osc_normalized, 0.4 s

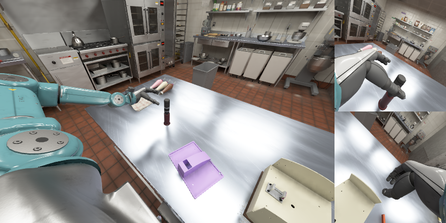R 608 -261 246, 0 0 -100, 100 -1 0, 25, tips 15 27 124, 21 67 125, 4 67 125. L 522 454 219, 66 -64 -39, -71 -70 -4, 96, tips 15 11 123, 21 -103 125, 4 -105 126. Base. Head 41 40. Camera 148 55 570, 58 50 -65, 65 -76 0

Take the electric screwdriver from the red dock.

[0.000, 0.000, 0.000, 0.000, 0.000, 0.000, 0.46, 0.000, 0.000, 0.000, 0.000, 0.000, 0.000, 0.000, 0.000, 0.000, 0.001, 0.019, -0.296, -0.096, -0.065, 0.196, -1.00, 0.000, 0.000, 0.000, 0.000, 0.000, 0.000, 0.000, 0.000, 0.000, 0.000, 0.000, 0.000, 0.000, 0.000]
